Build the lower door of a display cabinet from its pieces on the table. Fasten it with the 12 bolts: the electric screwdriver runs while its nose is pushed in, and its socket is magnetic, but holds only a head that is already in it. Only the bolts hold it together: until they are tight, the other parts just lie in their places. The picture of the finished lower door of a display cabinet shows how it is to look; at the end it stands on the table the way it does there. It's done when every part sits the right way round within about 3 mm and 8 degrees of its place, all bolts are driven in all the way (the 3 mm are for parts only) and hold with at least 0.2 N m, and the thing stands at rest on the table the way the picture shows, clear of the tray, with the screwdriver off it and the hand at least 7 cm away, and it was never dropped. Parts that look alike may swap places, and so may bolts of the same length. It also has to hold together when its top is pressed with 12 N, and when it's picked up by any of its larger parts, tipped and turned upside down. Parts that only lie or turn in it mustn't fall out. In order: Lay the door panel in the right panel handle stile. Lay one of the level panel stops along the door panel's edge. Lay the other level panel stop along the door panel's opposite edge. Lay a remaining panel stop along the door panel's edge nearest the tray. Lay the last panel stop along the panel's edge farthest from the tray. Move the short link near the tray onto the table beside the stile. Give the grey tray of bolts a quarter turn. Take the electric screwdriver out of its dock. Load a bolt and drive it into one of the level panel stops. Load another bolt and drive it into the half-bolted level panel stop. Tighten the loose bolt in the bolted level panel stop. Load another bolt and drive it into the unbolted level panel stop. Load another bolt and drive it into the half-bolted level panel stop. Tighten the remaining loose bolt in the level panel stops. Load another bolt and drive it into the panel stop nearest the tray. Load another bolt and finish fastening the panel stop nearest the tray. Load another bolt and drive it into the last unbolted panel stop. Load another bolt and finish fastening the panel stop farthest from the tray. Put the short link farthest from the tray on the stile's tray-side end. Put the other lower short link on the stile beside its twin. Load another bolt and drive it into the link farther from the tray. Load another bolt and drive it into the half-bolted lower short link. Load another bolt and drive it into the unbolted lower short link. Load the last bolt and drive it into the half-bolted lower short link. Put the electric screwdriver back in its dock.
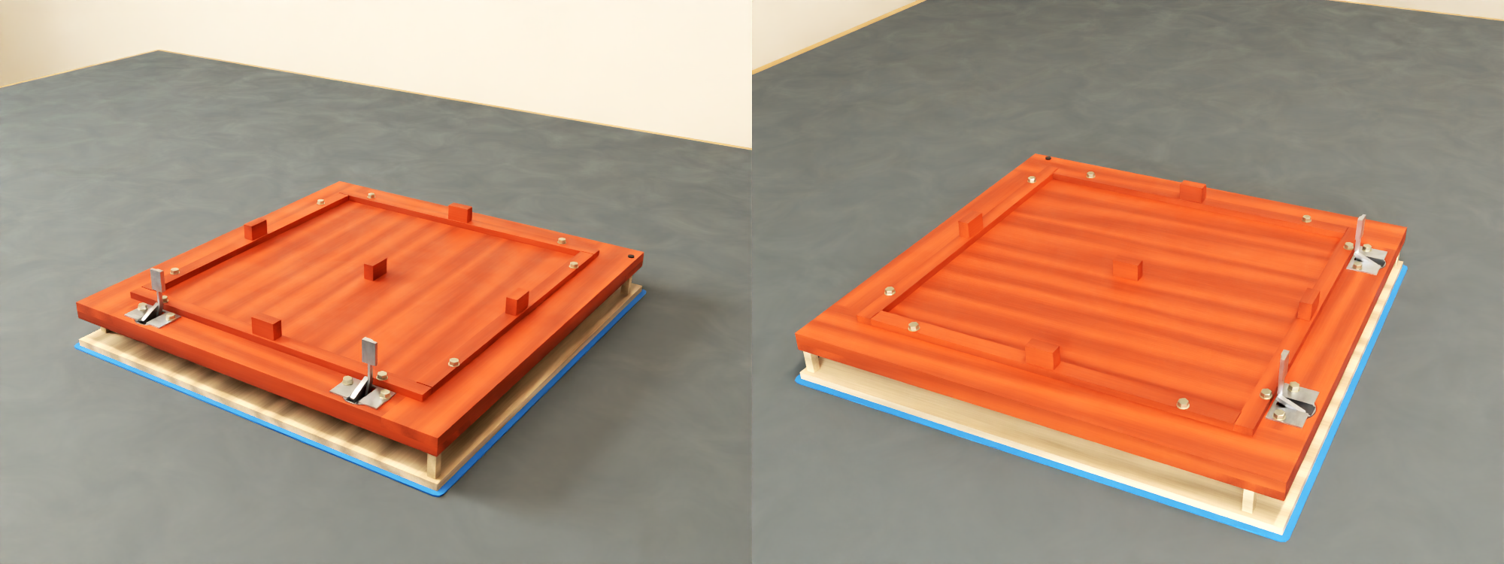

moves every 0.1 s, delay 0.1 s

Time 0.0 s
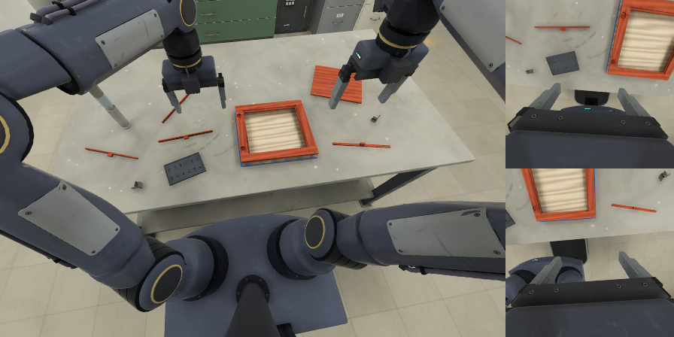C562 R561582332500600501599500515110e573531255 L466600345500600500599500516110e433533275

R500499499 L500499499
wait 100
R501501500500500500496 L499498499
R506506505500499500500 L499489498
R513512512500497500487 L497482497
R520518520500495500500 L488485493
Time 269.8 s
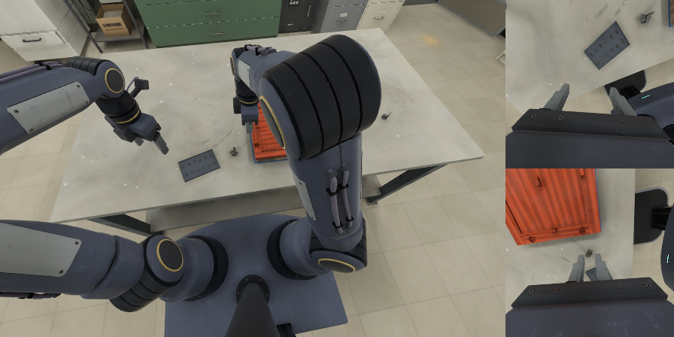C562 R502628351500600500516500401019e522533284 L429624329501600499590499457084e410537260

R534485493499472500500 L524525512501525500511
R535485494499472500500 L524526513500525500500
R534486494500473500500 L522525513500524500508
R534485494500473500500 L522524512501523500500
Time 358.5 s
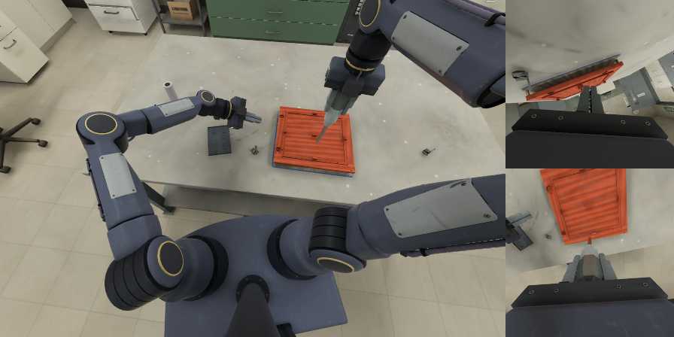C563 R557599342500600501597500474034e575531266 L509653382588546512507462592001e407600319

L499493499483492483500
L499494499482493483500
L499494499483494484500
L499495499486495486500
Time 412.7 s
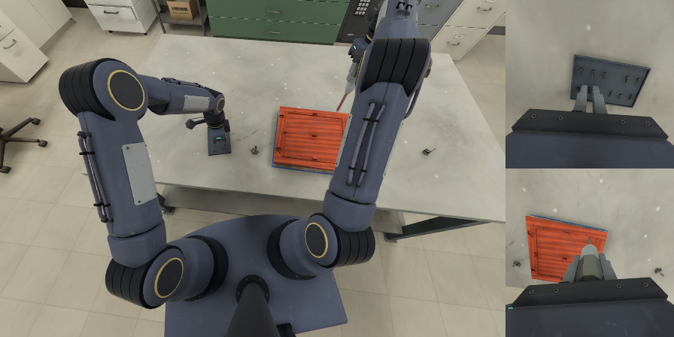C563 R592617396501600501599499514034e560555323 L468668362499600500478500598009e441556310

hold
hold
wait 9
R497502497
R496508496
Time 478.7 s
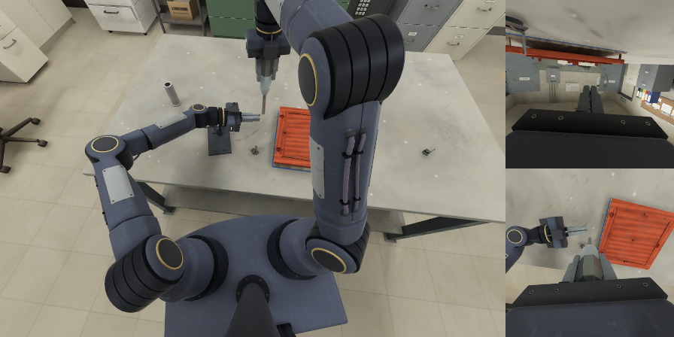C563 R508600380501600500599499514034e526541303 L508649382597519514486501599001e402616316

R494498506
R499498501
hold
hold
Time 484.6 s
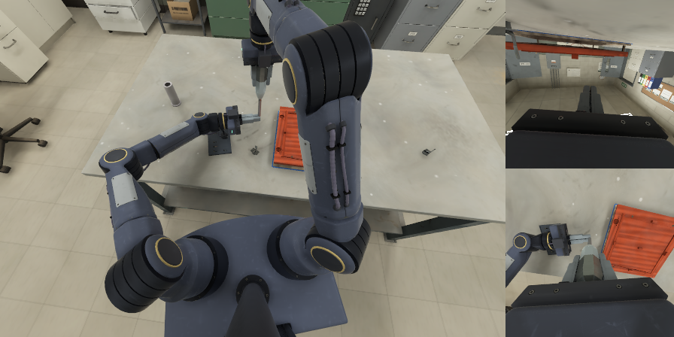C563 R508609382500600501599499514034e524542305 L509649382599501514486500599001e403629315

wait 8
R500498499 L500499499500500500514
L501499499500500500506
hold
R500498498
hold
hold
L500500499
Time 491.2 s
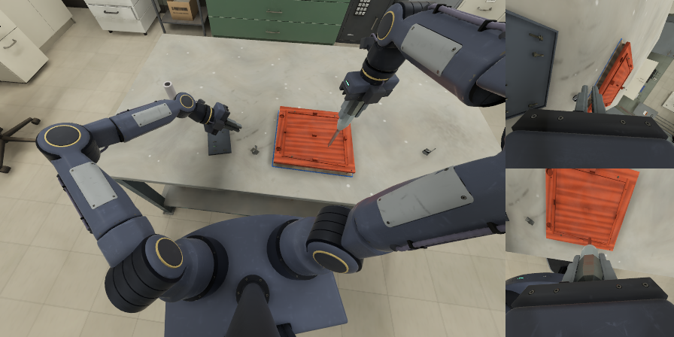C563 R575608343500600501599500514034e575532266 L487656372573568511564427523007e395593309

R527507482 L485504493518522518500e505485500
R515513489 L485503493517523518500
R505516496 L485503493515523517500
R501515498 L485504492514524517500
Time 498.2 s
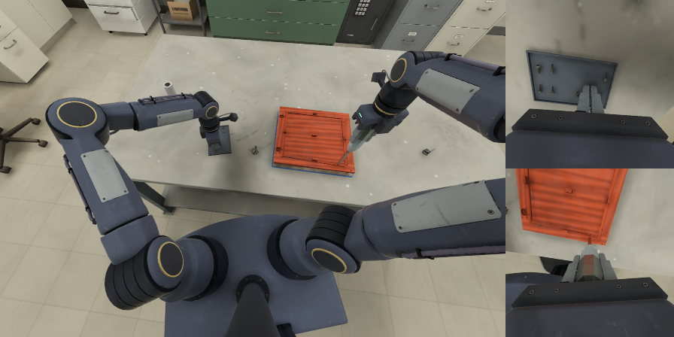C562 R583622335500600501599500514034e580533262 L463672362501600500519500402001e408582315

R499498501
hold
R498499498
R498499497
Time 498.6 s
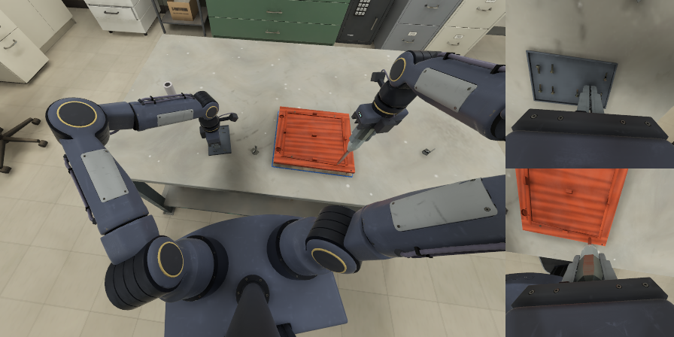C562 R582622335500600501599500514034e579533263 L463672362501600500519500402001e408582315

R499499496
R501498497
R502498498
R501498500
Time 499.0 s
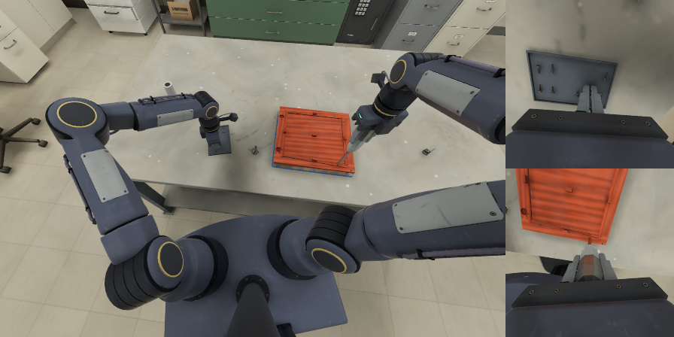C562 R583623335500600501599500514034e580533262 L463672362501600500519500402001e408582315

R500498502
R499498501
R498498500
R498498498
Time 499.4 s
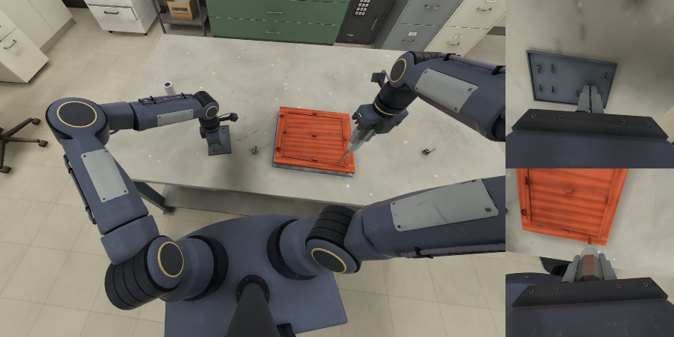C562 R583623335500600501599500514034e579533263 L463672362501600500519500402001e408582315

hold
hold
R500499499
hold
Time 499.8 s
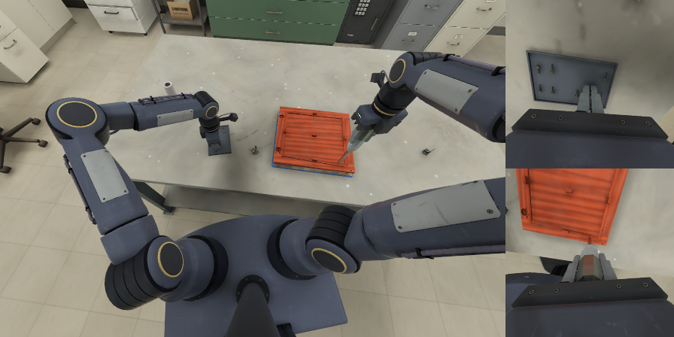C562 R583623335500600501599500514034e579533263 L463672362501600500519500402001e408582315

hold
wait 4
R500499500
R501499501
R500499501
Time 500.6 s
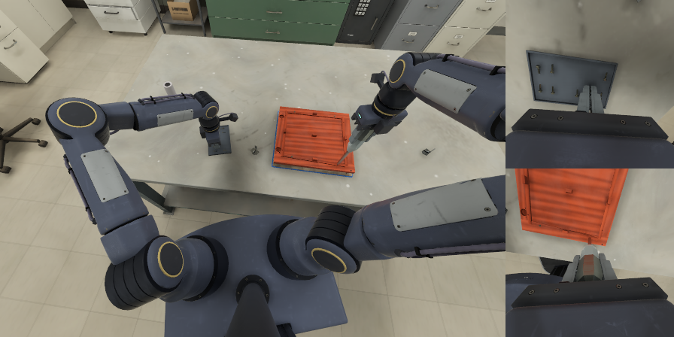C562 R583623336500600501599500514034e578533264 L463672362501600500519500402001e408582315

R500499501
R500499501
R501499501
R500499501
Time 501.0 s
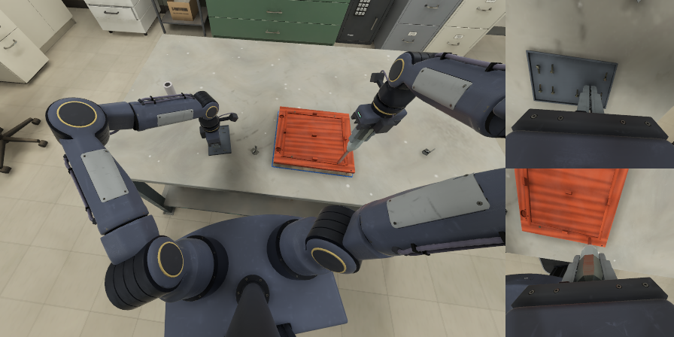C562 R583623336500600500599500514034e577532265 L463672362501600500519500402001e408582315

R500498501
R500499502
R500500502
R500500500
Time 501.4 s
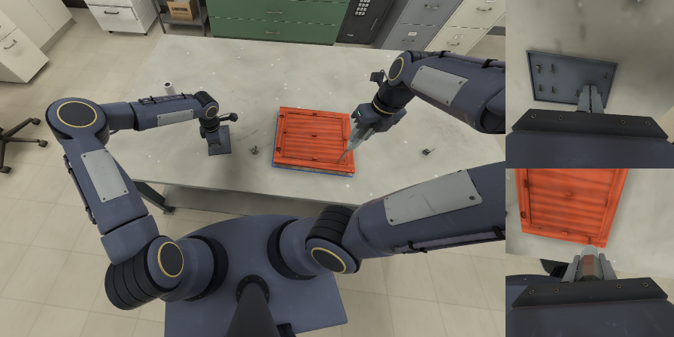C563 R583624338500600501599500514034e575531267 L463672362501600500519500402001e408582315

R501499498
R500499496
hold
R498499497
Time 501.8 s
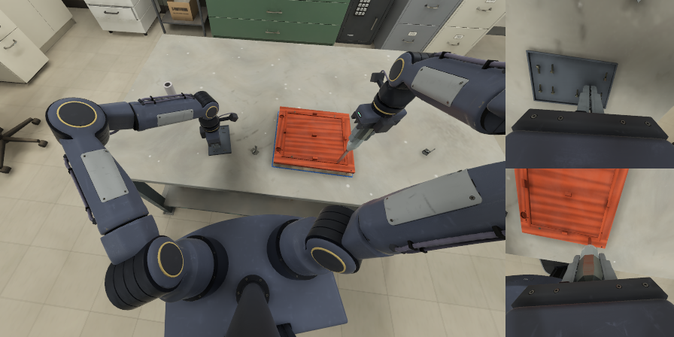C562 R583624337500600501599500514034e576532266 L463672362501600500519500402001e408582315

R498499499
hold
R500499500
hold
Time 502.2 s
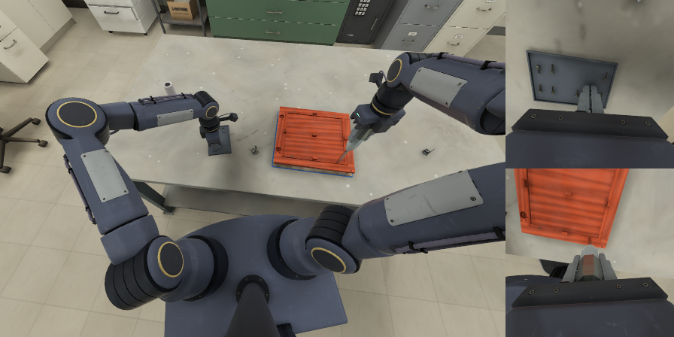C562 R583624337500600501599500514034e575531267 L463672362501600500519500402001e408582315

R501499499
hold
hold
hold
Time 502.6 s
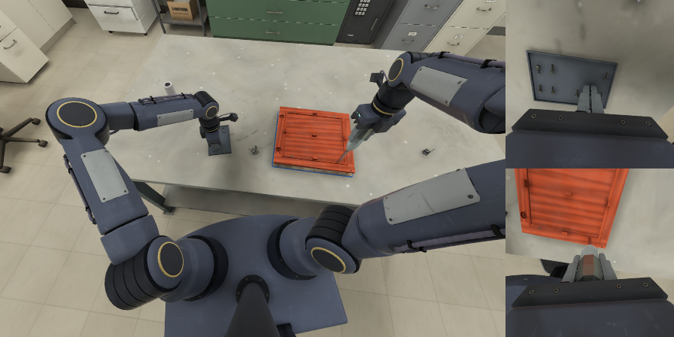C562 R583624337500600501599500514034e575531267 L463672362501600500519500402001e408582315

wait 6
L499499499
R499500498 L499490499
R499501498 L500479499500499500500e498492496
R500503498 L503473500500495498500
R500504499 L506474502500489495500
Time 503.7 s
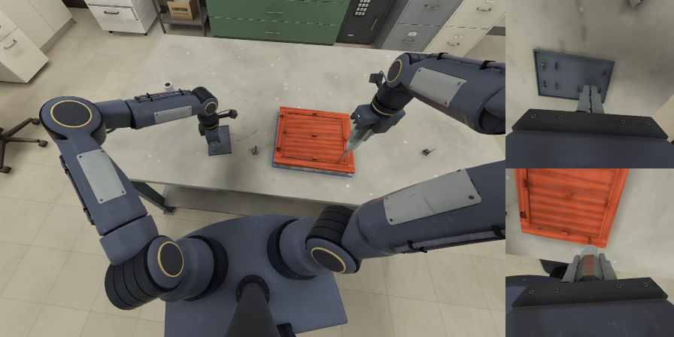C562 R583625337500600501599500514034e575531267 L463665362502600500522500403001e408579313

R500503500 L510484504500480491500
R500503500 L514493506499473488500
R501503499 L516497507498471486500e493507498
R502502498 L516496506497471486500
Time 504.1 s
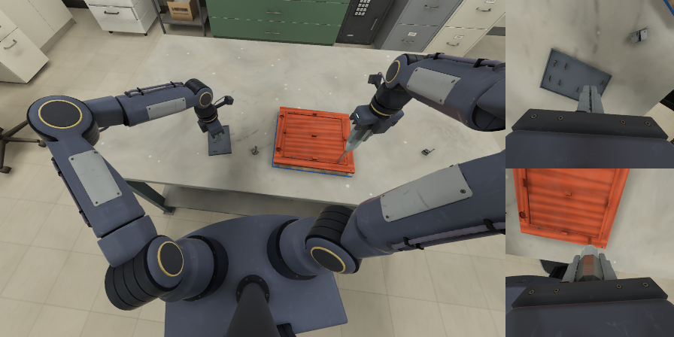C562 R583625337500600500599500514034e574531268 L470660365520598503559490420001e406578312

R501502497 L516496506495471486500
L517496506494471485500
R499503498 L516497506492472485500
L516497506491472485500e492511500
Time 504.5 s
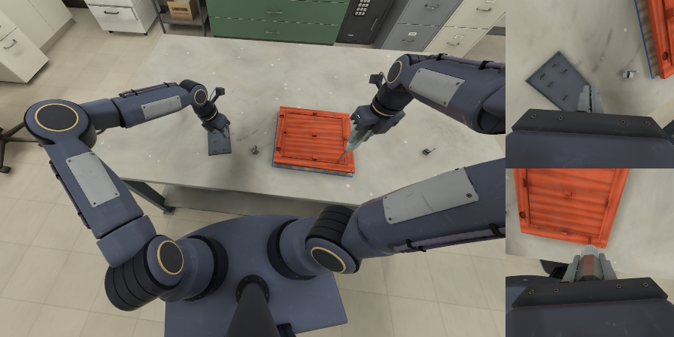C562 R583625337500600501599500514034e575531267 L477659368539592505582468454001e403580311

R499503499 L516496507489473485500
R500503500 L515496506488474484500
L515496506487475484500
R501503499 L516495506486475484500
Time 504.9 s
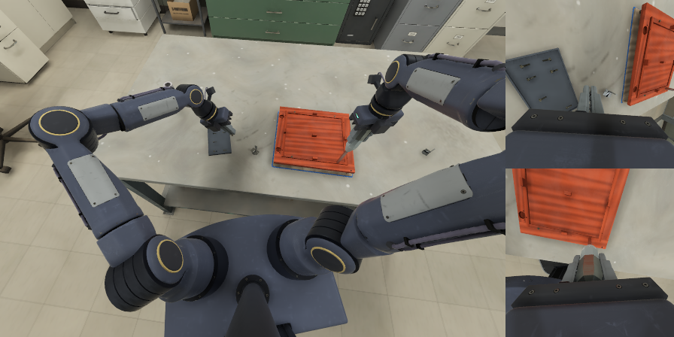C562 R583626338500600500599500514034e573531268 L483658370555583507583446490001e400585311

R501503498 L516495506485476484500
L515495506484477485500
L515495506482478484500
L515495506481479483500
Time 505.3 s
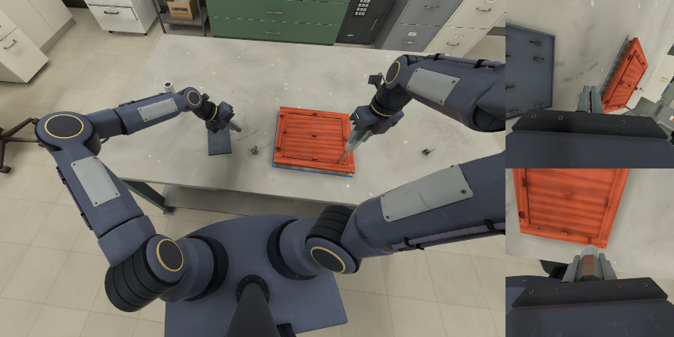C562 R583626337500600501599500514034e574531268 L490656373570571510565431533001e399590312

R500503498 L514494506480481483500e496522503
L514494506479482484500
L515495506478483484500
L515495506478484483500
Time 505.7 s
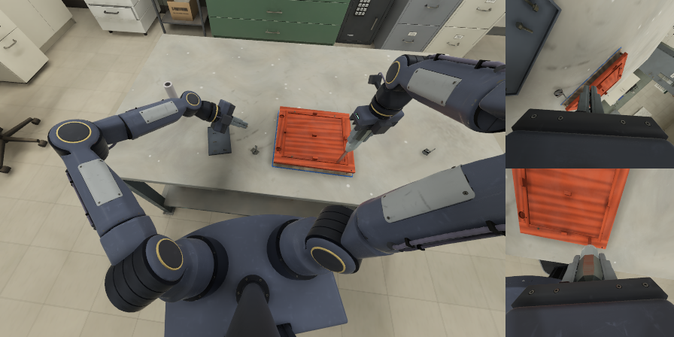C562 R583626337500600501599500514034e574531268 L497653377584553512529438573001e398598313

R501503499 L514495506477485483500
L513494506476487483500
R500503498 L514494506476488483500
R500503498 L514494505475489483500e503526503
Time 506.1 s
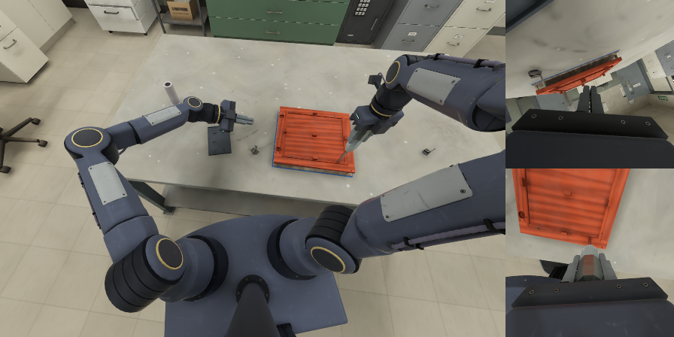C562 R583626337500600501599500514034e574531268 L503651380593535513499466594001e399607315

Re493497505 L513494505476491484500
L511495505478493485500
R500503499 L509496503483495488500
L506498501489497492500
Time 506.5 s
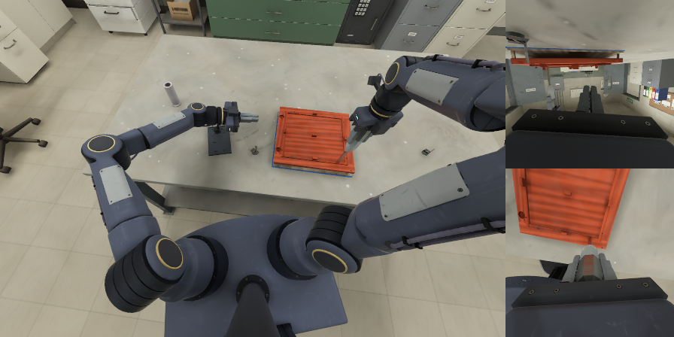C562 R583626337500600501599500514034e572531269 L507650382597521514487495599001e401616316

L503498501494499496500
hold
L501499499
hold
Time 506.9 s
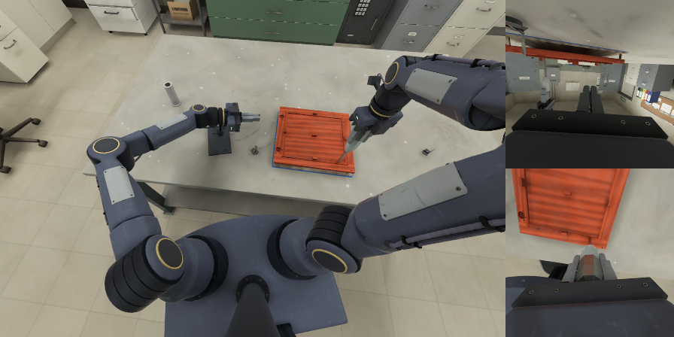C562 R583626337500600500599500515034e572531269 L508649382597518513486501599001e402617317

hold
hold
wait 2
R500501498
R500499498
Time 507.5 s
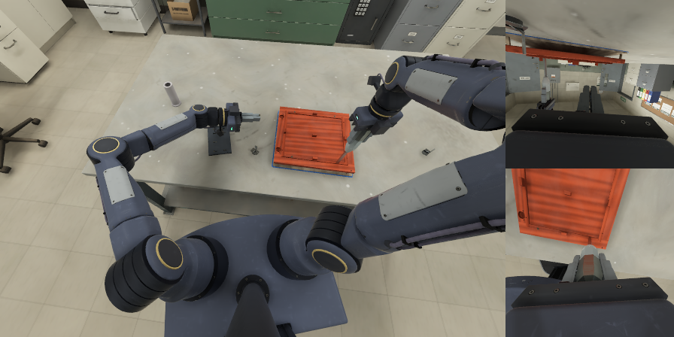C562 R583626337500600501599500514034e573531269 L508649382597518513486501599001e402617317

R501498498
R501498499
hold
hold
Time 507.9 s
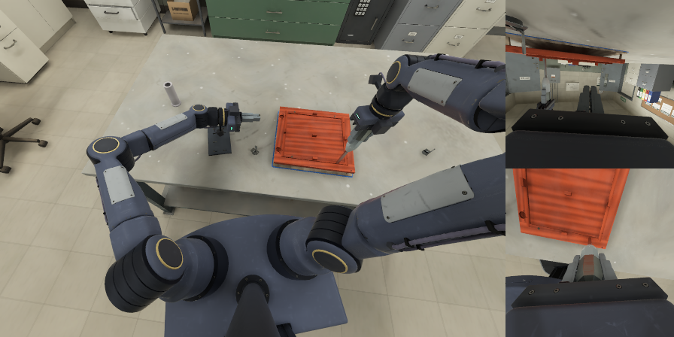C562 R583625337500600501599500514034e573531268 L508649382597518513486501599001e402617317

R500500498
hold
hold
hold
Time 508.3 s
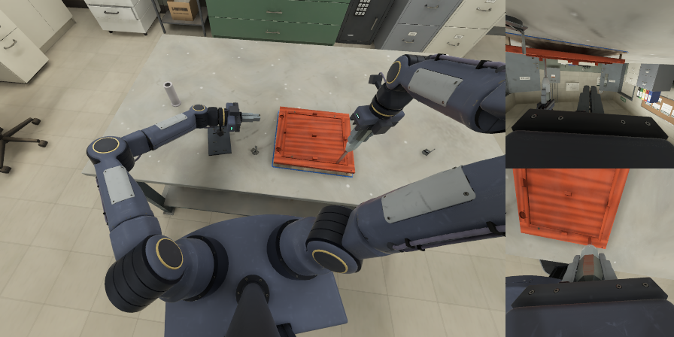C563 R583625337500600501599500514034e574531267 L508649382597518513486501599001e402617317

hold
hold
R500494499
R500486499
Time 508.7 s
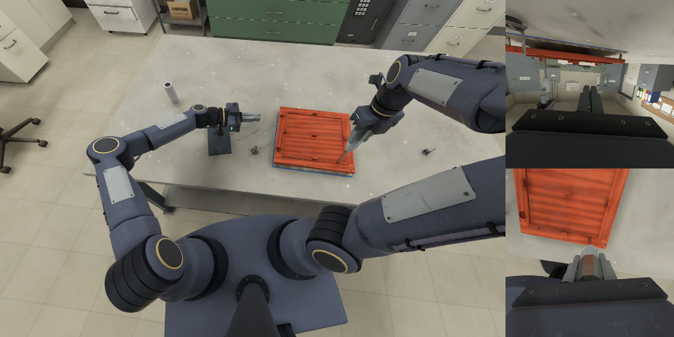C563 R583625337500600501599500514034e575531267 L508649382597518513486501599001e402617317

R498477499
R493473500
R480479502
R464489504
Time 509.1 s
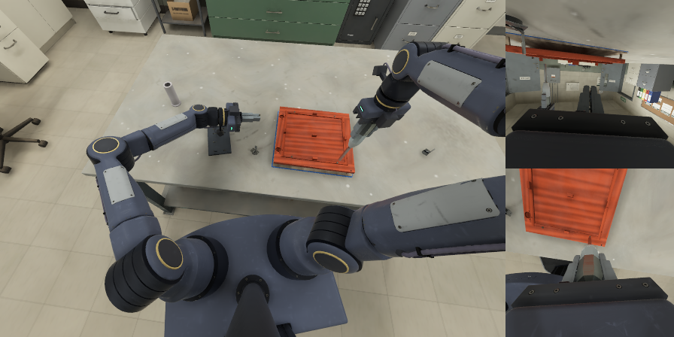C562 R579616338500600501599500514034e580534263 L508649382597518513486501599001e401617317

R455496506
R452498507
R452498507
R453498506
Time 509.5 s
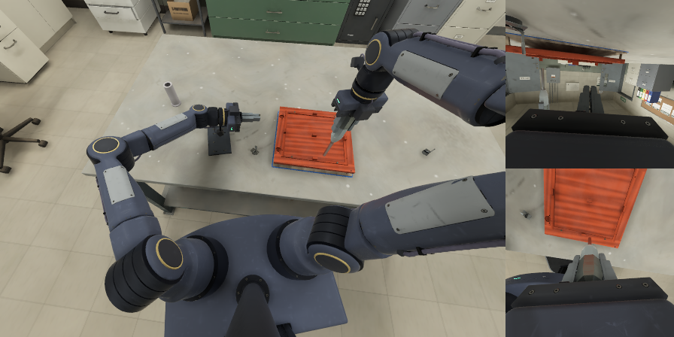C563 R562615341501600500599499514034e572531268 L508649382597518513486501599001e402617317

R456498506
R461499506
R469498504
R477498503
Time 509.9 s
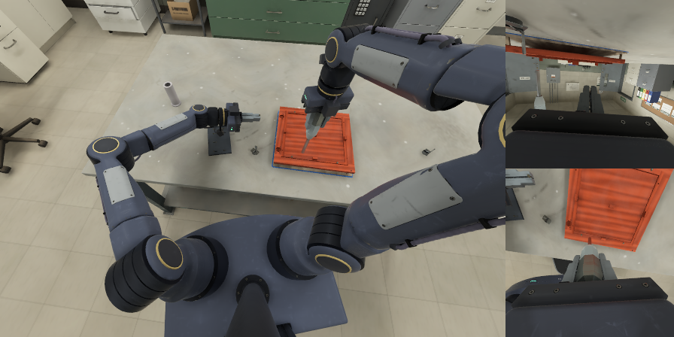C563 R544615344500600500599500514034e562529273 L508649382597518513486501599001e402617316

R488498501
hold
hold
hold
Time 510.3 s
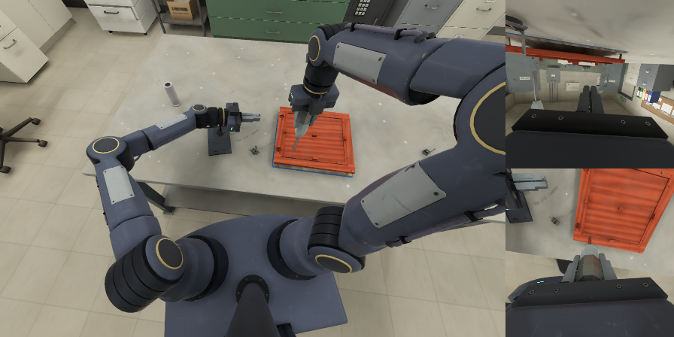C563 R539615344500600500599500514034e560528274 L508649382597518513486501599001e402617316

hold
hold
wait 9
R500503498
R501512498
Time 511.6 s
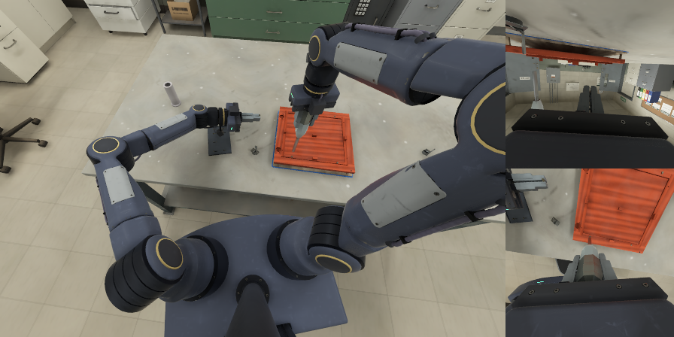C563 R539615344500600501599500514034e560528274 L508649382597518513486501599001e402617317

R501518497
R500518497
R500513498
R500506500e490500504
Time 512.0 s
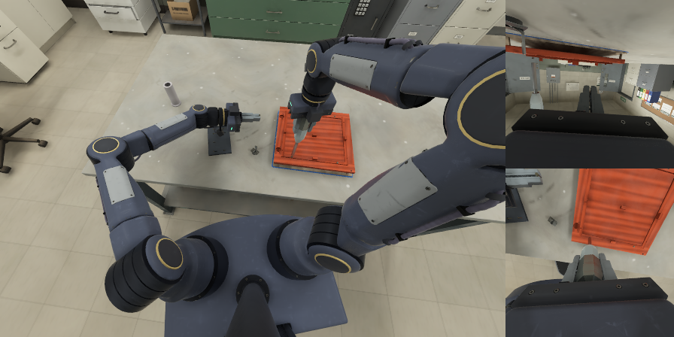C563 R540623344500600500599500514034e558528276 L508649382597518513486501599001e402617317

R500500500
R499499498
hold
R501499498
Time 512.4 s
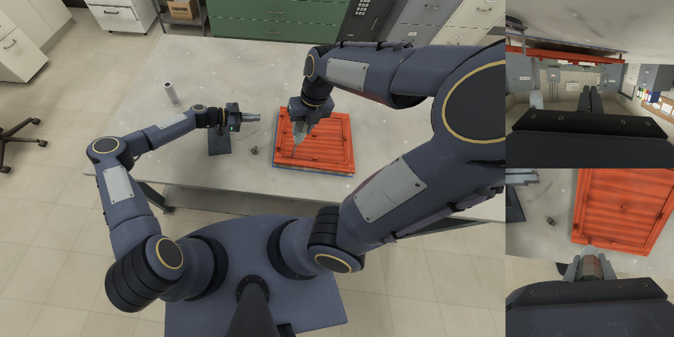C563 R540624344500600501599499514034e556528276 L508649382597518513486501599001e402617317

R501500498
R500501499
R500501499
R500503499
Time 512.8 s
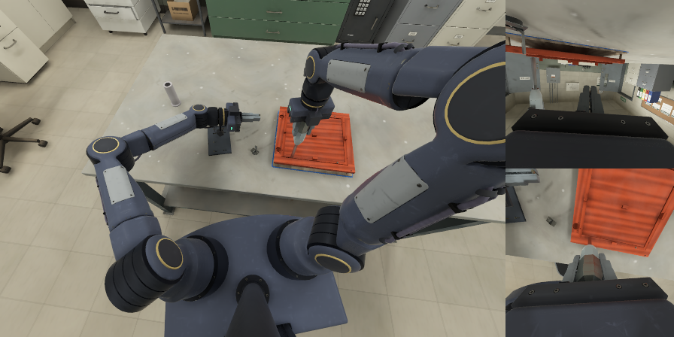C563 R540625344500600501599500514034e556528277 L508649382597518513486501599001e402617317

R500504499
R500504500
R501503500
R501502499
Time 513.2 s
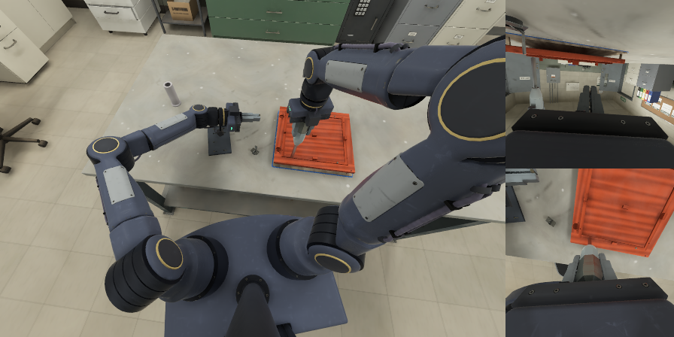C562 R540626344500600500599500514034e555528278 L508649382597518513486501599001e402617317

R501502498
R501503497
R500503497
hold
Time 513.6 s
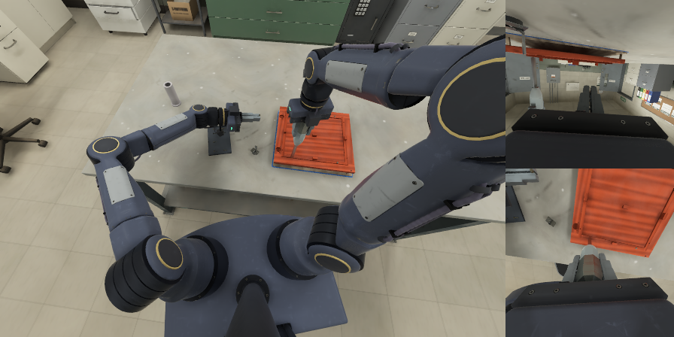C562 R540626344500600501599500514034e556528277 L508649382597518513486501599001e402617317

R499502499
R500503500
hold
R501503499
